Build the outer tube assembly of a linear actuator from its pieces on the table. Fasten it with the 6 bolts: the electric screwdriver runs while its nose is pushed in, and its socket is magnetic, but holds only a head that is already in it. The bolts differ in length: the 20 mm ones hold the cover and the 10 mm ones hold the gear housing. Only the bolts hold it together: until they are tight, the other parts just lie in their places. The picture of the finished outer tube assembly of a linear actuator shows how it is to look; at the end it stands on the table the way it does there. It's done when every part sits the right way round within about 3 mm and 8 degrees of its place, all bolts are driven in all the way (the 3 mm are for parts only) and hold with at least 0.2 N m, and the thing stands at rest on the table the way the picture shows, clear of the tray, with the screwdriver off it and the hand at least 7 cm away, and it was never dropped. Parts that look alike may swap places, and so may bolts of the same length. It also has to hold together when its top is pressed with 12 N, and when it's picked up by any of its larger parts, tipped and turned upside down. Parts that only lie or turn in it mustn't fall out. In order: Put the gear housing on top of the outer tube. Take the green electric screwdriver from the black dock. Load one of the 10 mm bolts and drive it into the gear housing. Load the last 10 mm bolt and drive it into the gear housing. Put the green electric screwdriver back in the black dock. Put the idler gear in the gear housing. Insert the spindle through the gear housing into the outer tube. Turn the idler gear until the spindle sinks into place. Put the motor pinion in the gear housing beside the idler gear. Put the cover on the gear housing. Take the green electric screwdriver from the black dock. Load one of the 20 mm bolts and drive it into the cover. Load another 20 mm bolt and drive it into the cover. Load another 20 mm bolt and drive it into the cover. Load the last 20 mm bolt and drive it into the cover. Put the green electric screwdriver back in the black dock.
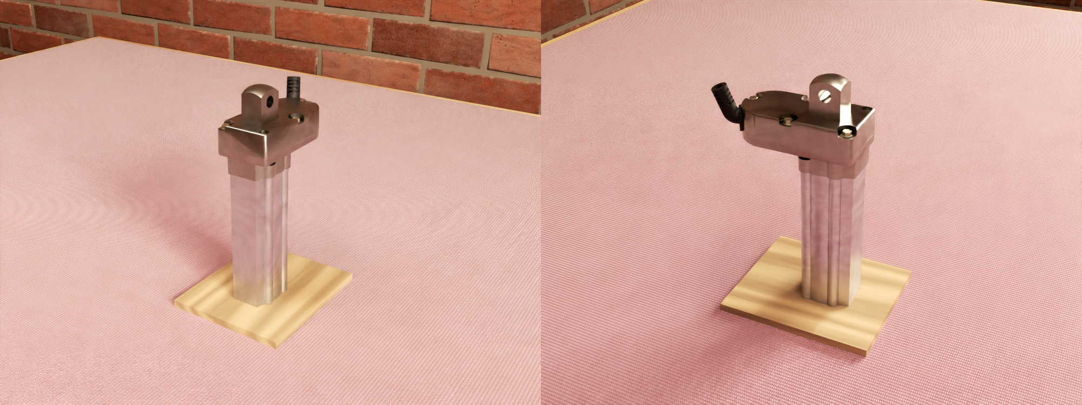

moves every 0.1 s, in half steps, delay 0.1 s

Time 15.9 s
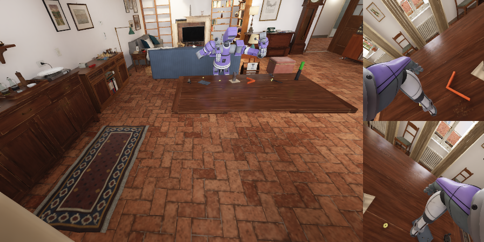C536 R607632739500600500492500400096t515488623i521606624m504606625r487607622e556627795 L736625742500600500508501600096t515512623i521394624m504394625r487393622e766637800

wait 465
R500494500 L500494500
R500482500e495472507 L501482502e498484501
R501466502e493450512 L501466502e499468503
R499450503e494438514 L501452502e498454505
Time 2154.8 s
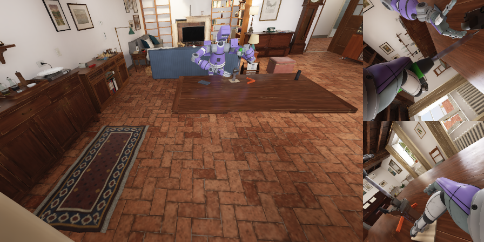C536 R642674735596526511512500401096t515489623i521605625m504605625r487606622e539637797 L668619719490512401599491489000t514461623i518453624m507460576r490461573e736656802

R555514508500498500500t500513500i500488500m500487500r500488500
R560516508t500512500i500489500m500488500r500489500
R555516508t500505500i500498500m500498500r500494500
R545516505t500512500i500494500m500496500r500496500
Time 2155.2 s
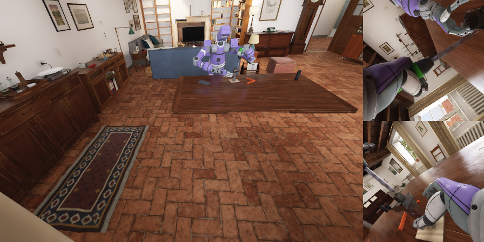C536 R653677737596526513513500401070t515504624i521589625m504589625r488590622e545652799 L668619719490512401599490489000t514461623i518453624m507460576r490461573e736656802

R538512504t501518499i500490500m500494500r500498500
R530508503t501518499i500489500
R518504500t500494500i500502500m500499500
hold
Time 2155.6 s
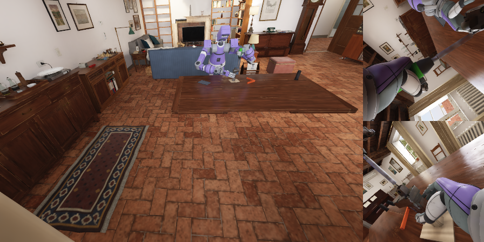C536 R661680738596526512513500401045t516521624i520579626m504583625r488586622e552665802 L668619719490512401599491489000t514461623i518453624m507460576r490461573e736656802

Rm500503500
R501500502t499500500i500499500m500499500r500499500
Rt500505500i500496500m500495500r500495500
hold
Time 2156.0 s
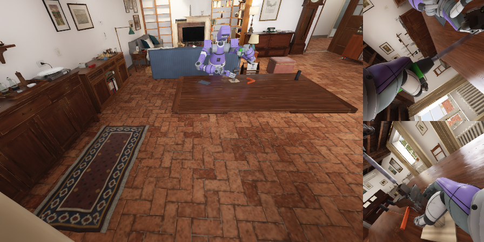C536 R662680738596526512512500401061t515509624i521585626m504585625r488586622e553666802 L668619719490512401599491489000t514461623i518453624m507460576r490461573e736656802

Rt500505500i500495500m500495500r500495500
Ri500495500m500496500r500495500
Rt500503500i500498500m500499500
Rt500509499i500495499m500497500
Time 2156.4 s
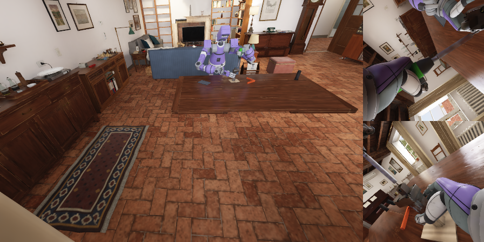C536 R662680738596526512512500401048t515516624i520579626m504578625r488580622e553666802 L668619719490512401599491489000t514461623i518453624m507460576r490461573e736656802

Rt501515497i500492498m500495499
Rt500499500i501499500m500499500r500499500
Rt500500501i501497501m500496501r500493500
Rt500495501i500502501m500491501r500488500
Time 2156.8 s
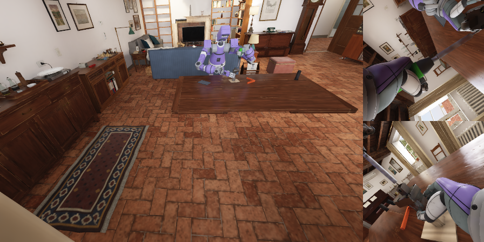C536 R662680738596526512512500401033t515525623i521573624m504574625r488577622e553666802 L668619719490512401599491489000t514461623i518453624m507460576r490461573e736656802

Rt500498500i500501500m500488500r500488500
R500502500t500501500i500498500m500500499r500499500
Rt500509499i500494499m500501499r500498499
R501502502t501516497i500490498m500500498
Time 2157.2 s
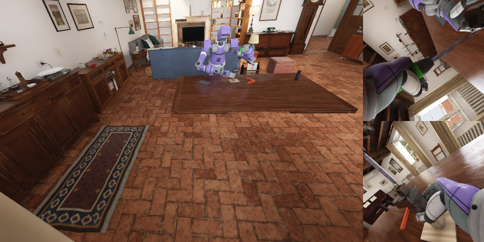C536 R662680738596526512512500401036t515520624i521574625m504568626r487568622e553666802 L668619719490512401599491489000t514461623i518453624m507460576r490461573e736656802

R500504500t501517496i500491498m500497499
Rt501517496i500492499m500496499
R500506500r500497499
hold
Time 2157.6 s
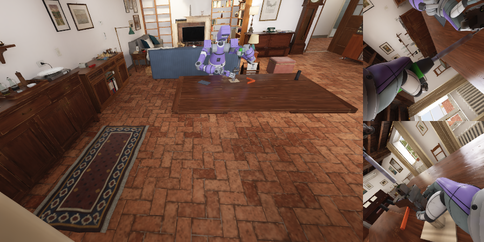C536 R662680738596526512512500401030t516524624i521569625m504569625r487569622e553666802 L668619719490512401599490489000t514461623i518453624m507460576r490461573e736656802

hold
Ri499493498
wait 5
Rt500516496
hold
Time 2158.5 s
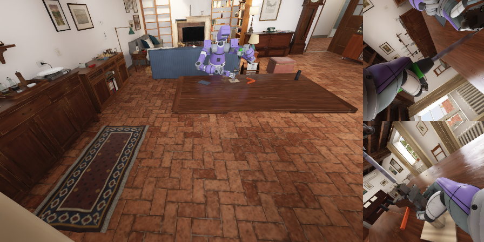C536 R662681738596525512512499401030t516524624i521569625m504569625r487569621e553666802 L668619719490512401599490489000t514461623i518453624m507460576r490461573e736656802

hold
hold
hold
Rt499516496
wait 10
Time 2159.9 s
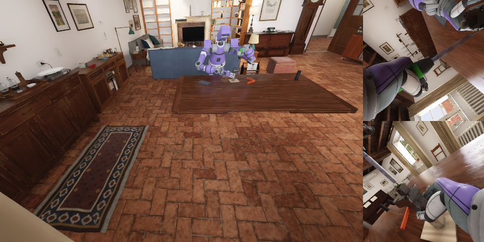C536 R662681738596525512512499401030t516524624i521569625m504569625r487569621e553666802 L668619719490512401599490489000t514461623i518453624m507460576r490461573e736656802

hold
hold
hold
hold
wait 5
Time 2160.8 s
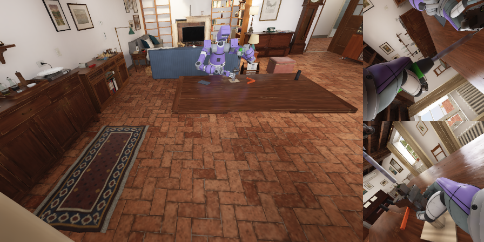C536 R662681738596525512512499401030t516524624i521569625m504569625r487569621e553666802 L668619719490512401599490489000t514461623i518453624m507460576r490461573e736656802

Rt499516496
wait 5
Rt498516496
hold
hold
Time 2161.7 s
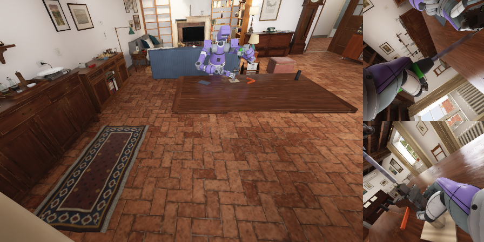C536 R662680738596525512512499401030t515524624i521569625m504569625r487569621e553666802 L668619719490512401599490489000t514461623i518453624m507460576r490461573e736656802

hold
hold
hold
hold
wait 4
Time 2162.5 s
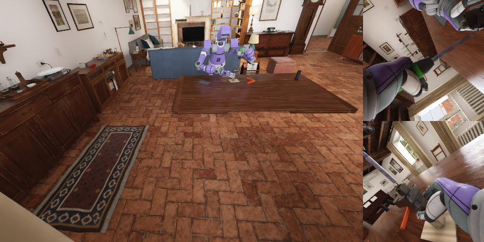C536 R662680738596525512512500401030t515524624i521569625m504569625r487569621e553666802 L668619719490512401599490489000t514461623i518453624m507460576r490461573e736656802

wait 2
L500504500
L498514501
L496522502
L498520501
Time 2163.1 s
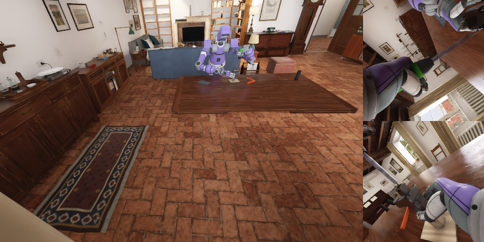C536 R662680738596525512512500401030t515524624i521569625m504569625r487569621e553666802 L668620719490512401599491489000t514461623i518453624m507460576r490461573e736656803

L500512500
L500504500
hold
Rr501498500
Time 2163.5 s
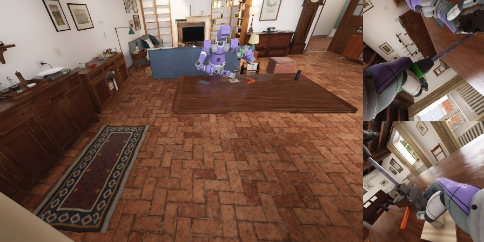C536 R662680738596525512512500401030t515524624i521569625m504569625r487569621e553666802 L667623720490512401599491489000t514461623i518453624m507460576r490461573e736658804

hold
hold
Rr500497499
hold
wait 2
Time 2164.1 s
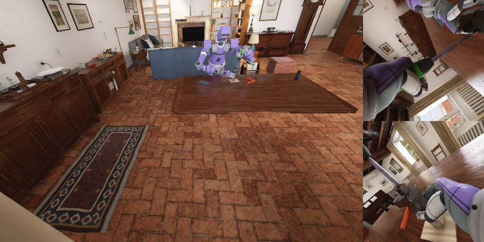C536 R662681738596525512512500401030t515524624i521569625m504569625r488569621e553666802 L667623720490512401599490489000t514461623i518453624m507460576r490461573e736658804

hold
hold
Rr500498500
hold
hold
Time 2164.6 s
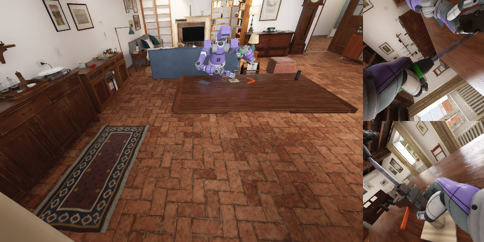C536 R662681738596525512512500401030t515524624i521569625m504569625r488569622e553666802 L667623720490512401599490489000t514461623i518453624m507460576r490461573e736658804

Rr500497499
hold
hold
hold
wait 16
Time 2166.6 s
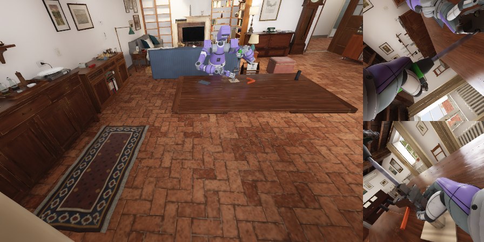C536 R662681738596525512512500401030t515524624i521569625m504569625r488569621e553666802 L667623720490512401599490489000t514461623i518453624m507460576r490461573e736658804

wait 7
Rr500498500
hold
hold
Rr500497499
hold
hold
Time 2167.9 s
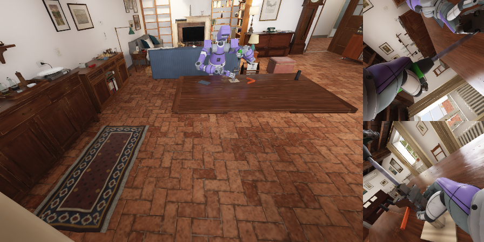C536 R662681738596525512512500401030t515524624i521569625m504569625r487569622e553666802 L667623720490512401599490489000t514461623i518453624m507460576r490461573e736658804

hold
hold
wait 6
Rm500497500 L499500498
L499502498
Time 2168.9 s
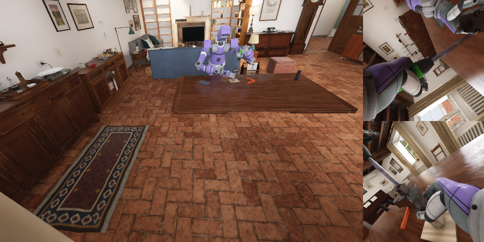C536 R662681738596525512512500401030t515524624i521569625m504569625r487569621e553666802 L667623720490512401599490489000t514461623i518453624m507460576r490461573e736658804

L502504499
hold
L500502500
Rm500497499 L500502500
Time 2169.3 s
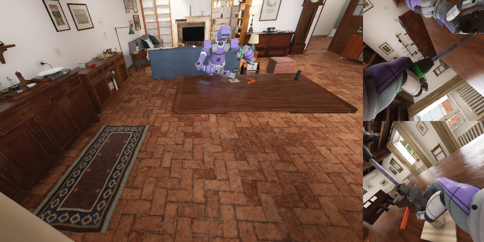C536 R662680738596525512512500401030t515524624i521569625m504569625r487569621e553666802 L668624720490512401599491489000t514461623i518453624m507460576r490461573e736658804

L500504500
L500502500
L500502500
L500502500
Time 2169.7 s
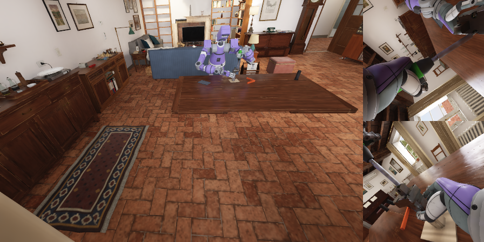C536 R662681738596525512512500401030t515524624i521569625m504569625r487569621e553666802 L667625720490512401599490489000t514461623i518453624m507460576r490461573e737658805

L500504500
L500506500
L502508499
L502506499
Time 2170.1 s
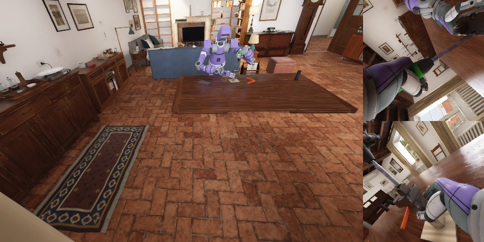C536 R662681738596525512512500401030t515524624i521569625m504569625r487569621e553666802 L667626720490512401599490489000t514461623i518453624m507460576r490461573e737659805

L500506500
hold
Rr500498500
hold
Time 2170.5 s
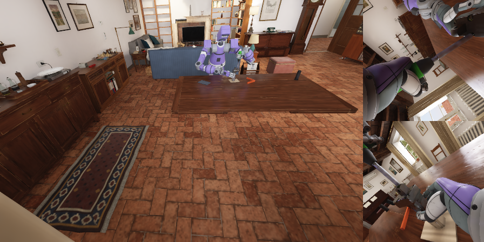C536 R662681738596525512512500401030t515524624i521569625m504569625r487569621e553666802 L667627720490512401599490489000t514461623i518453624m507460576r490461573e737660806

hold
Rr500497499
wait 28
Lt507474488
hold
Lt508474488
hold
hold
hold
hold
hold
hold
hold
Rr501498500
Li505524486
hold
Rr500497499
hold
hold
hold
Rr500498500
hold
hold
Rr500497499 Li505524487
Lt509474488
hold
Li505525486
hold
hold
Li505525486
L500502500
hold
Rr500498500
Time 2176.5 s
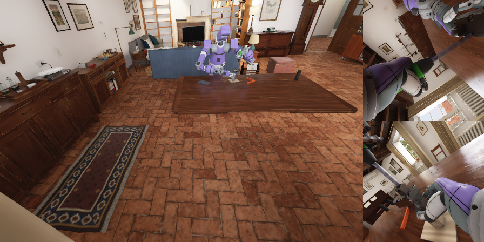C536 R662681738596525512512500401030t515524624i521569625m504569625r488569622e553666802 L667627720490512401599490489000t514460623i518453624m507460576r490461573e737660806

L502500499
hold
Rr500497499 L502502499
L502502499
L501502502
hold
L498502501
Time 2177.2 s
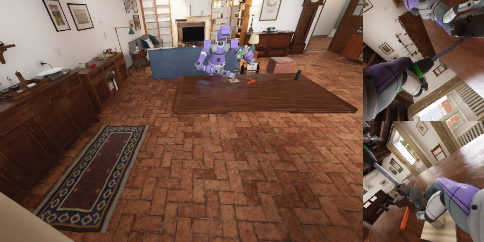C536 R662681738596525512512500401030t515524624i521569625m504569625r487569622e553666802 L668627720490512401599491489000t514460623i518453624m507460576r490461573e737660806

Rt498516496 L497502499
L497500499
L496500497
L498500496
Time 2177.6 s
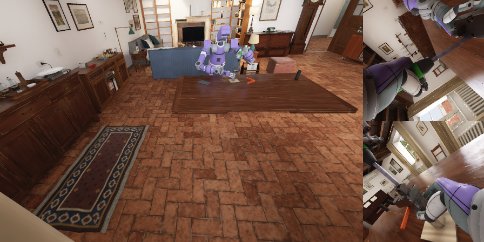C536 R662681738596525512512500401030t515524624i521569625m504569625r487569622e553666802 L667627720490512401599490489000t514460623i518453624m507460576r490461573e737660806

L500500496
L503500496
L504498498
L504498500
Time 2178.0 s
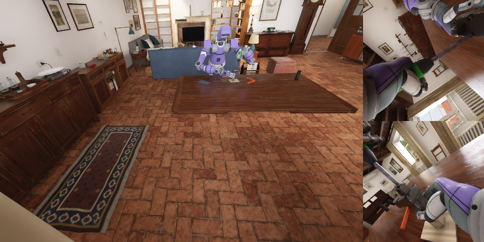C536 R662681738596525512512500401030t515524624i521569625m504569625r487569622e553666802 L667627719490513401599490489000t514460623i518453624m507460576r490461573e737659806

L505500502
L504500503
L500500504
Rm500496498 L497502504
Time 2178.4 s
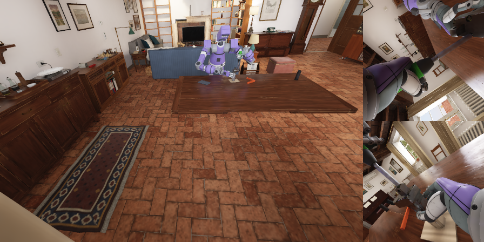C536 R662680738596525512512500401030t515524624i521569625m504569625r487569622e553666802 L668627720490512401599491489000t514460623i518453624m507460576r490461573e737659806

L496502502
L496500500
L495500498
L498500496
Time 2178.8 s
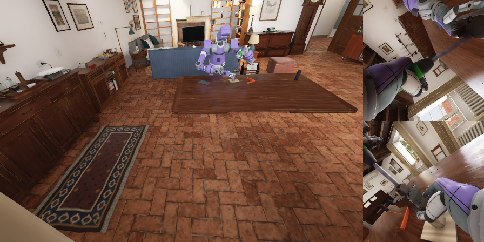C536 R662681738596525512512500401030t515524624i521569625m504569625r487569622e553666802 L667627720490512401599490489000t514460623i518453624m507460576r490461573e737660806

L503500496
hold
L502500499
hold
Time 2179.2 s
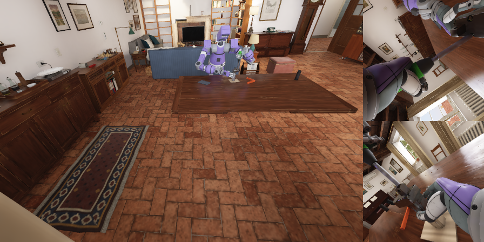C536 R662681738596525512512500401030t515524624i521569625m504569625r487569622e553666802 L667627720490512401599490489000t514460623i518453624m507460576r490461573e737659806

hold
hold
Le547438515
hold
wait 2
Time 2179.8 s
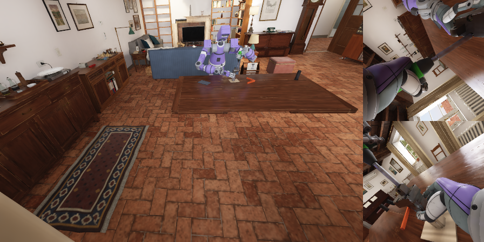C536 R662680738596525512512500401030t515524624i521569625m504569625r487569622e553665802 L668627720491512401599490490000t514460623i518453624m507460576r490461573e743652808

L499502498
L502504499
L500506500
L500508500
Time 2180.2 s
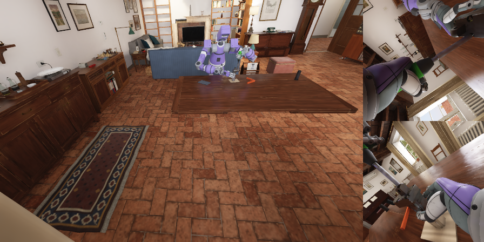C536 R662681738596525512512500401030t515524624i521569625m504569625r487569622e553665802 L667627720490512401599490489000t514460623i518453624m507460576r490461573e743652808

Rm501497499
hold
L499508498
hold
hold
